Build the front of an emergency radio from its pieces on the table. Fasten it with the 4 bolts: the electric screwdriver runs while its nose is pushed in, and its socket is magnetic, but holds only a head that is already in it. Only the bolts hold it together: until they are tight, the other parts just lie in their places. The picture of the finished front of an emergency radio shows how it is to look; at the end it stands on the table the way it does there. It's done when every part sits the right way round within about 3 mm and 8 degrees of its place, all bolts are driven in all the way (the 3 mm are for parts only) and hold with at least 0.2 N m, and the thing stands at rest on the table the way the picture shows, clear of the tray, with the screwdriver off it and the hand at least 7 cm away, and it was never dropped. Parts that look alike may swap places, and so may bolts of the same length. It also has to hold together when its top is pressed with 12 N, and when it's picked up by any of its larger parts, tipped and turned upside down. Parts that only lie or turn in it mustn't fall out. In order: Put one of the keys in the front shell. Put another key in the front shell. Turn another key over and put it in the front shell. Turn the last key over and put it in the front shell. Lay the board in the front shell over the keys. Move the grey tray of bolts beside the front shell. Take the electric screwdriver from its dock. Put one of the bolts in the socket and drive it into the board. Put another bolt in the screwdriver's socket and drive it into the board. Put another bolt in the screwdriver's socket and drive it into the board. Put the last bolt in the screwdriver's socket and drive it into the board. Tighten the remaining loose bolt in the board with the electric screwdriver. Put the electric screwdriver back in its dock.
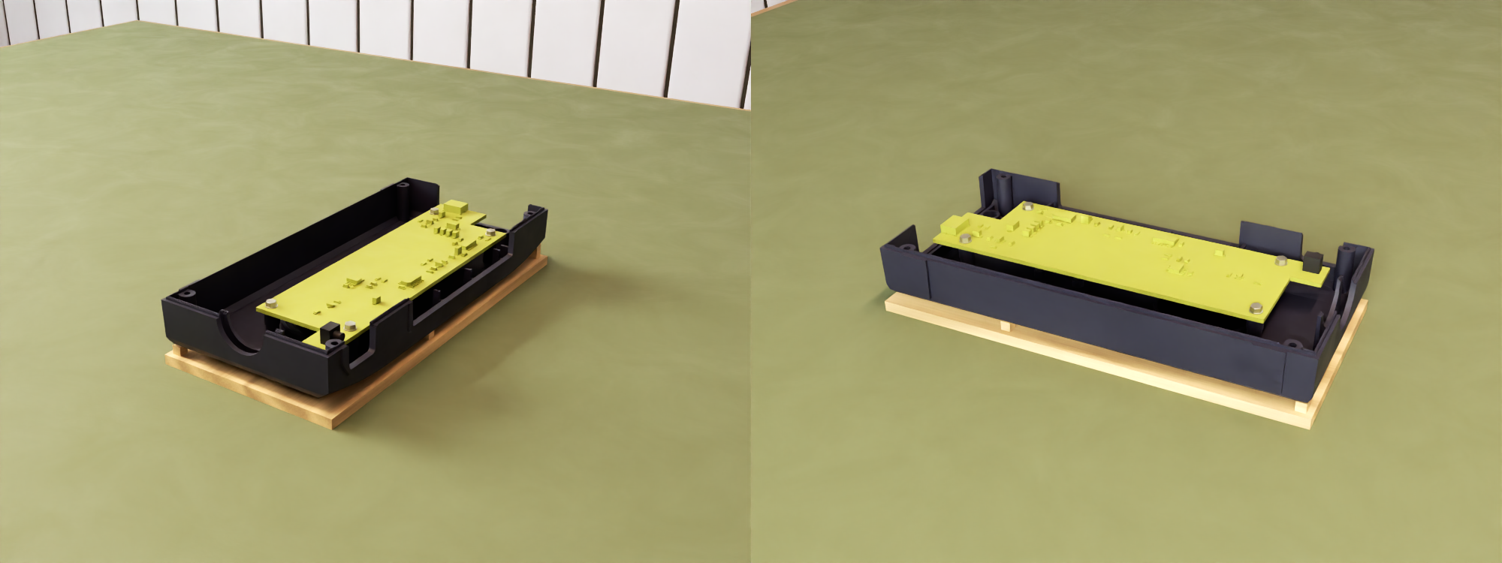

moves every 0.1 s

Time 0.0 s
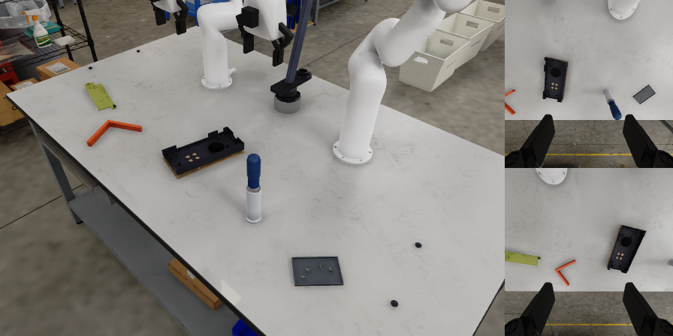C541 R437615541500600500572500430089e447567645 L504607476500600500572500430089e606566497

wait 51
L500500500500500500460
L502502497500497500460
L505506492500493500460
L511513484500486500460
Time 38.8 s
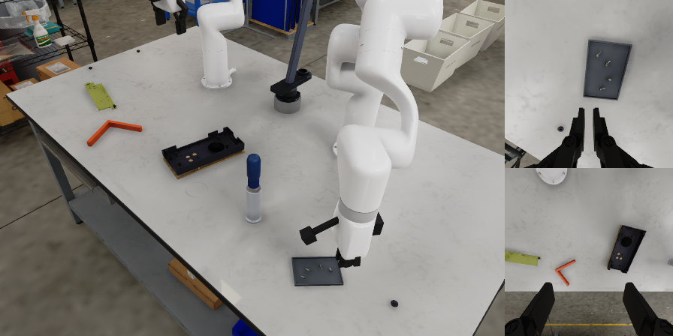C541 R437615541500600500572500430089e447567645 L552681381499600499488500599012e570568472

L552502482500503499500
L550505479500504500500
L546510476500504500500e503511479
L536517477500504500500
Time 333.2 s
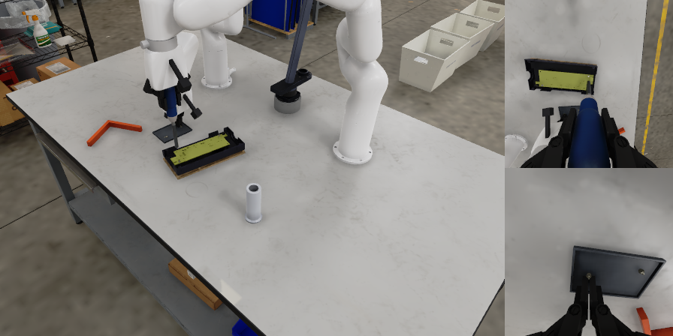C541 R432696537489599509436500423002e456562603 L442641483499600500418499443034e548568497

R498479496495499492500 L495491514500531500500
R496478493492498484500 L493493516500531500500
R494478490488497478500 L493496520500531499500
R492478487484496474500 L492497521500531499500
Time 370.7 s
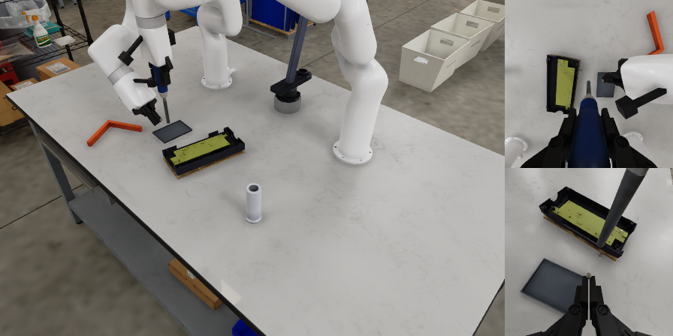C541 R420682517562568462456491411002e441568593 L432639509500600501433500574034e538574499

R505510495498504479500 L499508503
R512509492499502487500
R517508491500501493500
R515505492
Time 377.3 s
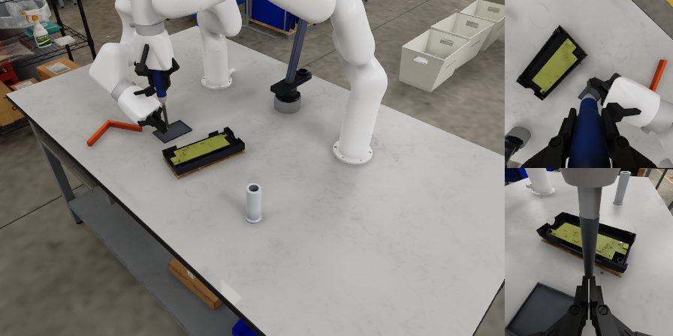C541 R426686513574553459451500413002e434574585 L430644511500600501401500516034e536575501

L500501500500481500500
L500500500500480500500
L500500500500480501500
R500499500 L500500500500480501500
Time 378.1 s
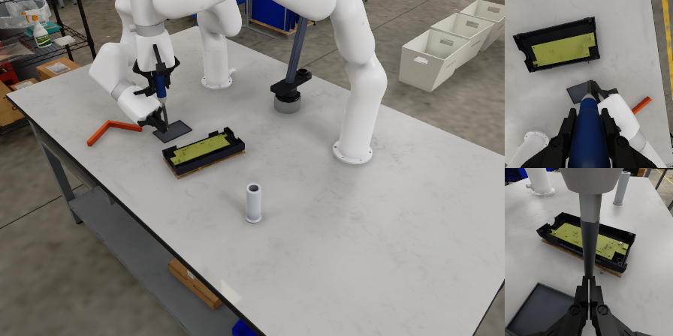C541 R426686513574553459451500413002e434574586 L430645511500600501408500461034e536575503

L500500501500499501500
L500500501500505501500
hold
hold
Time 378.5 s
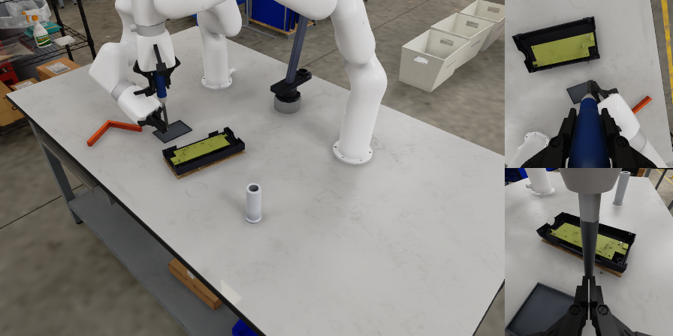C541 R426686513574553459451500413002e434574586 L430645511499600501407500464034e536574503

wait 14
L499500499
L499500499500506500500
L500500500500513500500
L500500501500518501500
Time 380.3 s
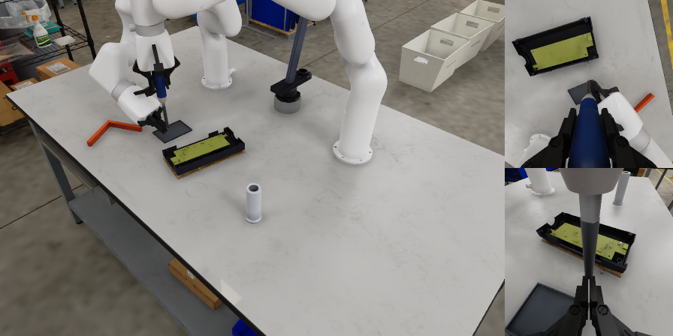C541 R426686513574553458451500413002e434573586 L430645511500600501405500469034e536575503

L500500501500520501500
L499500500501520500500
L500500499501520500500
L500500500500520501500
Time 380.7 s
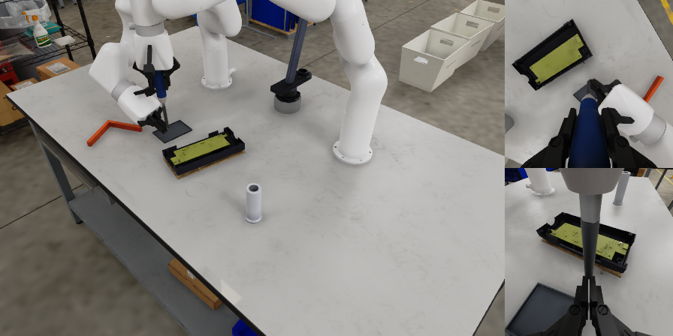C541 R426686513574553458451500413002e434573586 L430645511500600502400500500034e536575502

L500500501500520501500
L499500500500519500500
L500500499501519500500
L500500500500520500500
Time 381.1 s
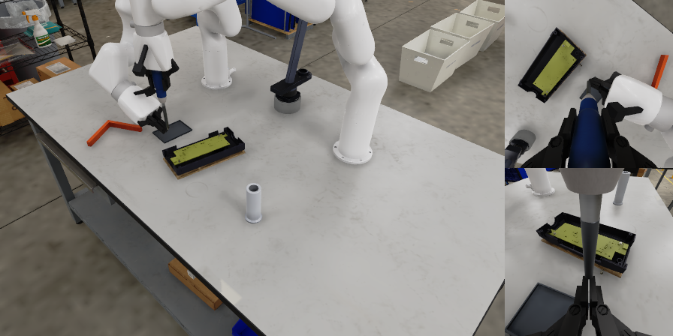C541 R426686513574553459451500413002e434573586 L430645511500600501404500529034e536575501

L499500501500520501500
L499500500500519500500
L499500500500519500500
L499500500500519500500
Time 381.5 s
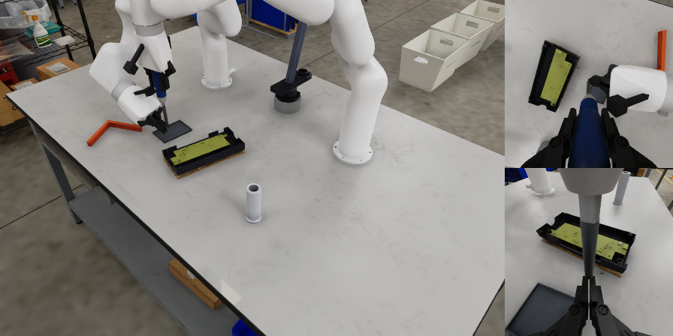C541 R426686513574553458451500413002e434573586 L429645511501600501416500555034e535575500

L500500500500520501500
L500500500501520501500
L500499500501519501500
L499500501500511500500
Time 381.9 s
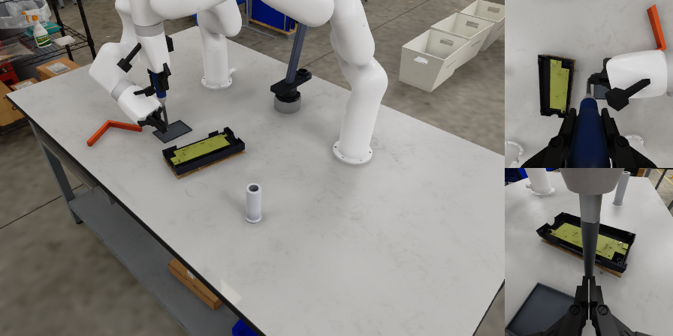C541 R426686513574553458451500413002e434574586 L429645511501600502435499576034e535576499

L500500502500500500500
L500500501500495501500
hold
hold
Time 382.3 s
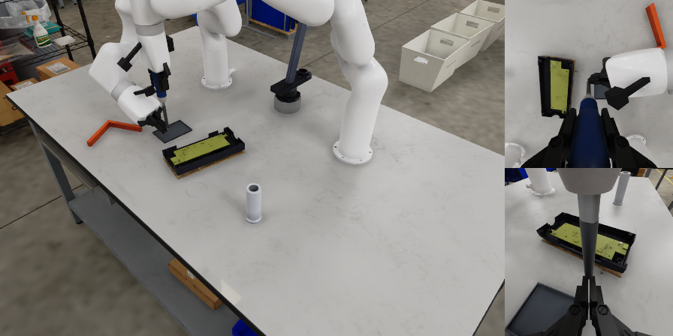C541 R426686513574553459451500413002e434574586 L430645511501600501434500575034e535575499

hold
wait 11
R500500500500500500514
R500500500500500500503
hold
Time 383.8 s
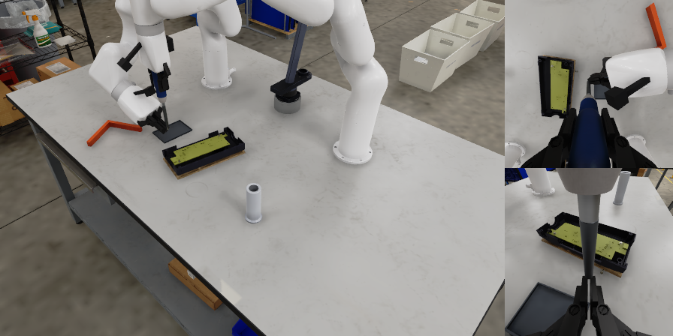C541 R426686513574553459451500413003e434574586 L430645511501600501434500575034e535575499

L499499500
R500500500
hold
hold
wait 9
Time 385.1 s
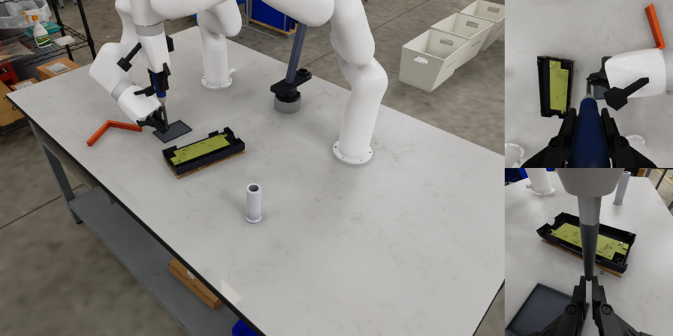C541 R426686513574553459451500413008e434574586 L429645511500600501434499575034e535575499

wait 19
L501496499
L503491497500499500500
L506489489500493500500
L511493477500484500500
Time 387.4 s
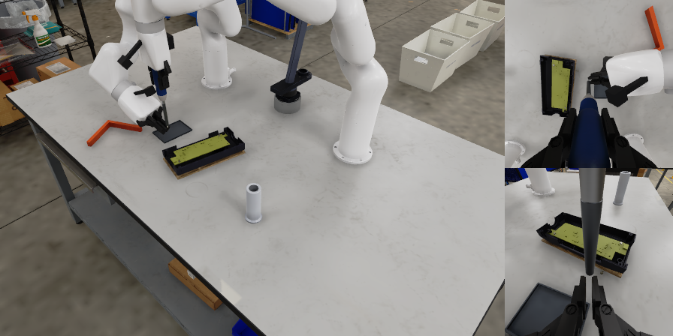C541 R426686513574553459451500413008e434574585 L431642510500600501432499573034e537574499

R500500496499500499492 L515500466500477499500
R500499490498500497500 L516503463500473500500
R501497482497500495500 L514507470500475500500
R502495473496500493500 L509511482500481500500
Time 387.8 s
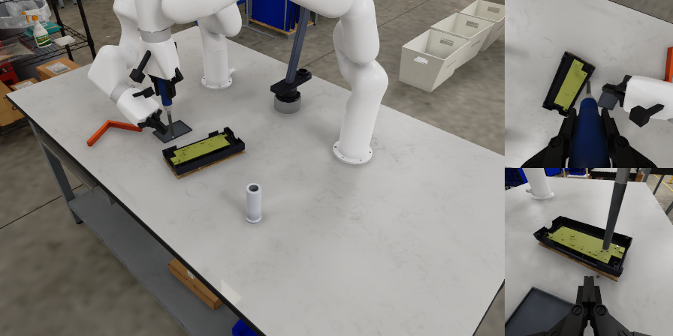C541 R426685509576549457451500413000e432575584 L437643496500600501411499545034e543570497

R503495466495499491500 L505515492500488499500
R503495466495499491500 L501516498500495500500
R500497472496500493500 L500514499
R501502480497501495500 L500513500
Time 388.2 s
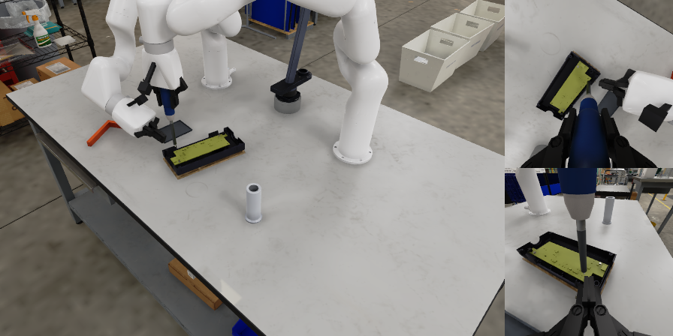C541 R428683496582537456452500412000e427583577 L438650494500600501406499535034e543570497

R500508489498501497500e495512490 L500509500
R500510496
R500508499
hold
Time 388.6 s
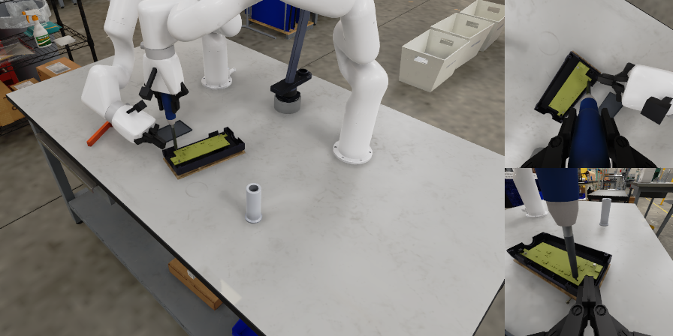C541 R428687493582534455452500412000e425586574 L438653494500600501406499535034e543570497

hold
hold
hold
hold
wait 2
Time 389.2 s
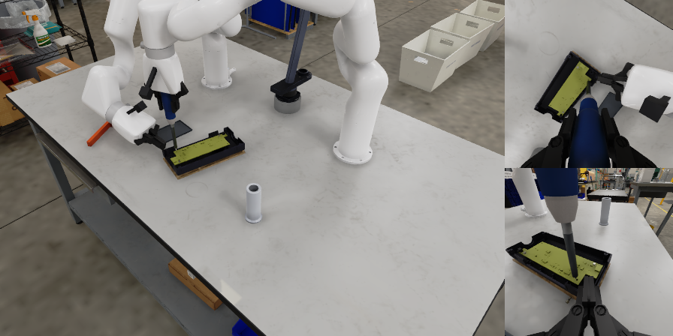C541 R428687493582534454451500413000e425586574 L438652494500600501406499535034e543570497

hold
hold
hold
hold
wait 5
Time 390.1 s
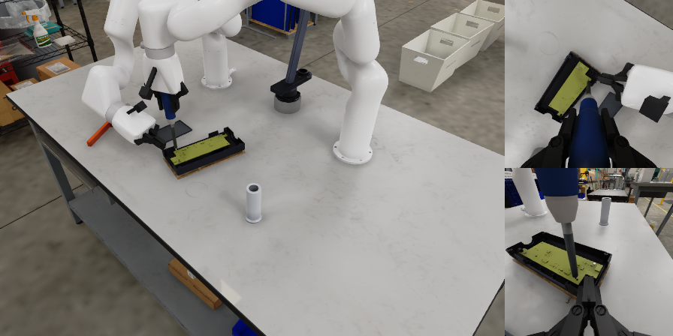C541 R428687493582534454451500413000e425586574 L438652494500600501406499535034e543570497

hold
hold
hold
hold
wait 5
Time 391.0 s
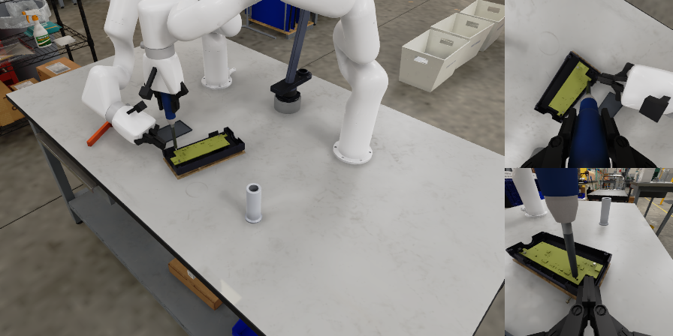C541 R428687493582534454451500413000e425586574 L438652494500600501406499535034e543570497

hold
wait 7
L500500499
L500502498
L500503498
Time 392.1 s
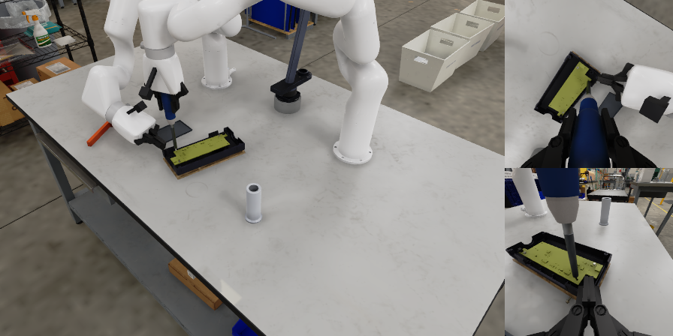C541 R428687493582534454451500413000e425586574 L438653493500600501406499535034e543570497

hold
hold
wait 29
L500500500
L500502499
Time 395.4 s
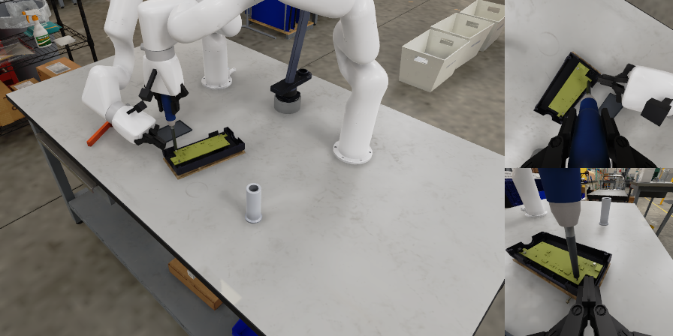C541 R428687493582534454451500413000e425586574 L438653493500600501406499535034e543571497

L500503499
L500503500
L500500500
hold
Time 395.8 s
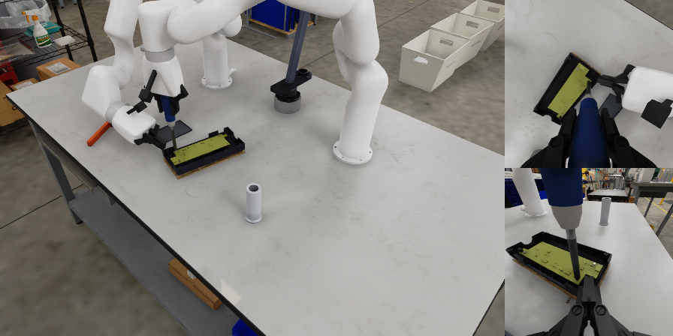C541 R428687493582534454451500413000e425586574 L438654493500600501406499535034e543571497

hold
hold
hold
hold
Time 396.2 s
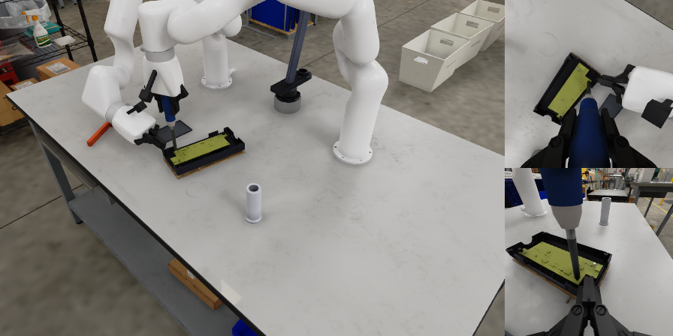C541 R428687493582534454451500413000e425586574 L438654493500600501406499535034e543571497

hold
hold
hold
hold
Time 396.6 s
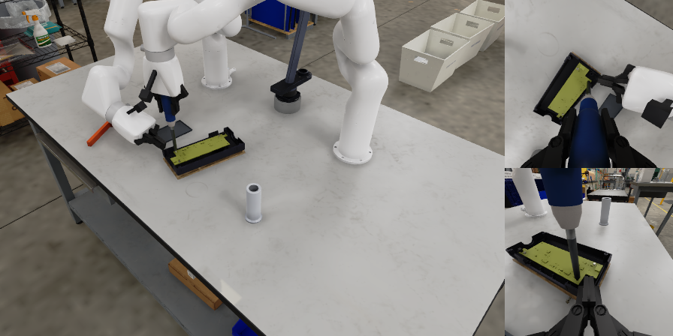C541 R428687493582534454451500413000e425586574 L438654493500600501406499535034e543571497

hold
hold
hold
hold
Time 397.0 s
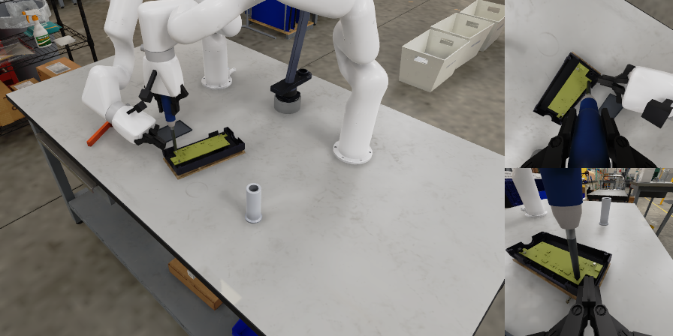C541 R428687493582534454451500413000e425586574 L438654493500600501406499535034e543571497

hold
hold
hold
hold
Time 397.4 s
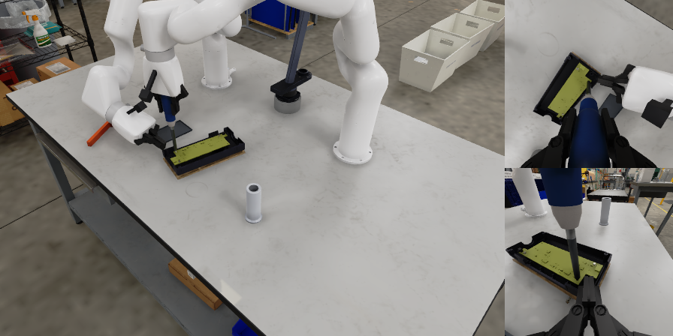C541 R428687493582534454451500413000e425586574 L438654493500600501406499535034e543571497

hold
hold
hold
hold
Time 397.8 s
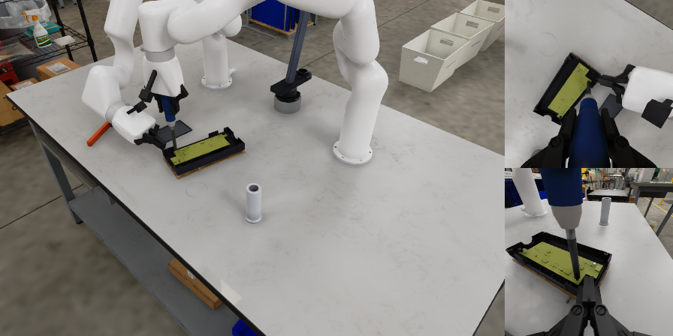C541 R428687493582534454451500413000e425586574 L438654493500600501406499535034e543571497

hold
hold
hold
hold
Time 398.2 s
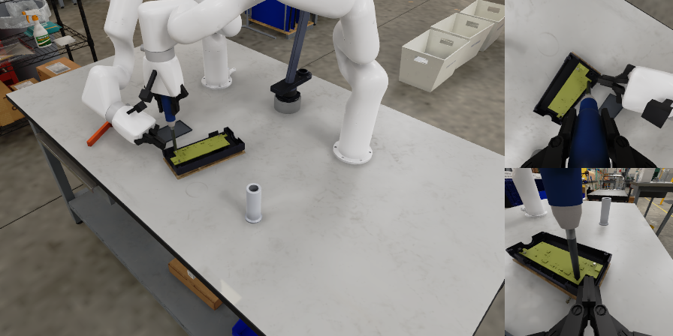C541 R428687493582534454451500413000e425586574 L438654493500600501406499535034e543571497

hold
hold
hold
L501499500
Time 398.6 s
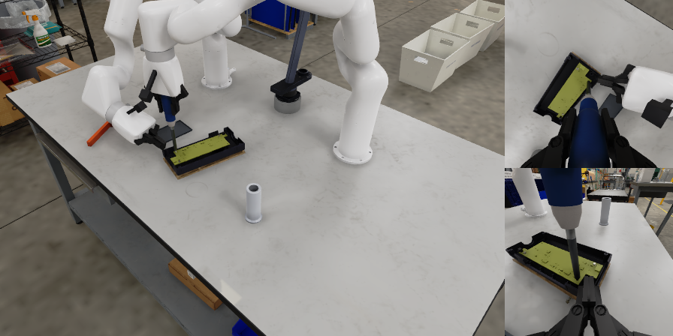C541 R428687493582534454451500413000e425586574 L438654493500600501406499535034e543571497

L501498501
hold
hold
L500498500
L500498500
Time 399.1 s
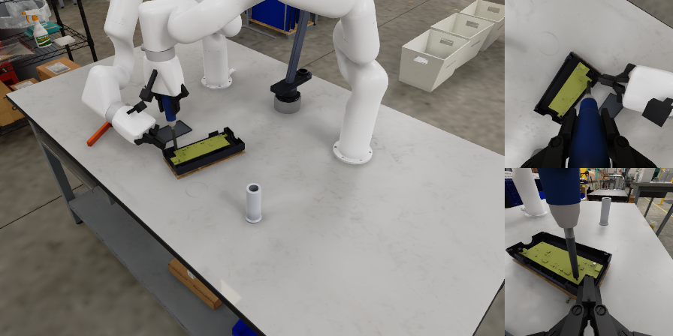C541 R428687493582534454451500413000e425586574 L438654493500600501406499535034e543571497

hold
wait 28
L499499500
hold
hold
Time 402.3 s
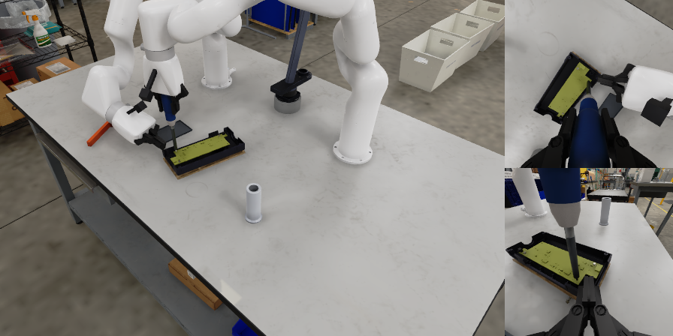C541 R428687493582534454451500413000e425586574 L438653493500600501406499535034e543571497

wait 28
L500500500
L500502500
L500503500
L500502500
L500501500
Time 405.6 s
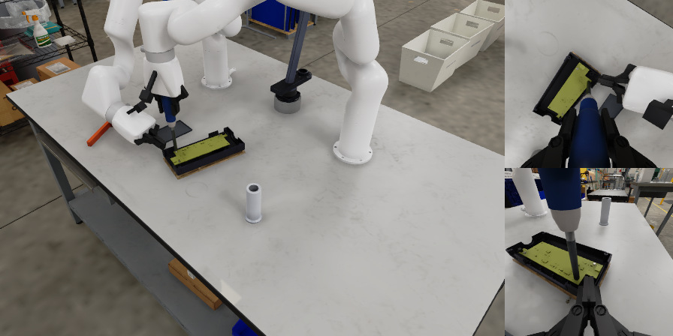C541 R428687493582534454451500413000e425586574 L438655493500600501406499535034e543571497

L500502500
L500503500
L500502500
L500499500
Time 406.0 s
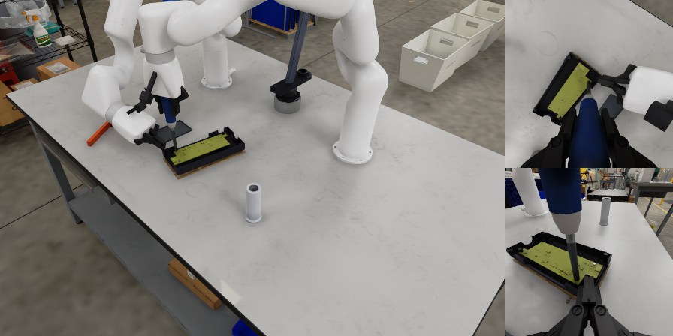C541 R428687493582534454451500413000e425586574 L438655493500600501406500535034e542571497

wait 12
L500500500
L500501500
L501503500
L501505500
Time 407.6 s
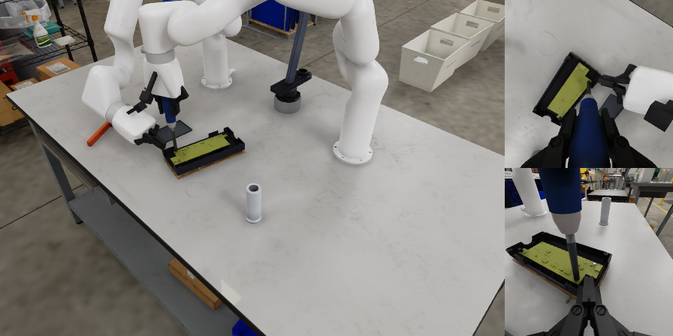C541 R428687493582534454451500413000e425586574 L438655493500600501406499535034e542571497

L502506500
L502507500
L502507500
L501508500
